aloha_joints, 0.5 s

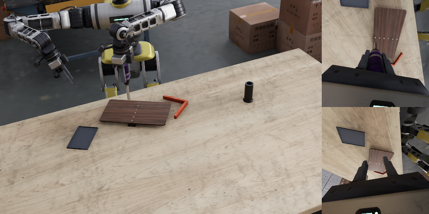R joints 112 77 -105 118 110 -72 -58, 392 -253 210, 13 40 -91, -98 -8 -18, 45. L joints 113 7 -105 69 115 -88 -56, 491 1 257, 0 1 -100, -91 42 0, 33. Torso joints 360. Base. Camera 1942 86 1139, -81 3 -59, 9 99 -7
[1.975, 0.115, -1.825, 1.201, 2.014, -1.544, -0.981, 0.30, 1.954, 1.337, -1.840, 2.053, 1.925, -1.256, -1.012, 0.41, 0.360, 0.000, 0.000, 0.000]

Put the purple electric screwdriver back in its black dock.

[1.977, 0.115, -1.824, 1.201, 2.015, -1.545, -0.981, 0.14, 1.967, 1.398, -1.811, 1.941, 2.084, -1.376, -0.923, 0.44, 0.360, 0.000, 0.000, 0.000]
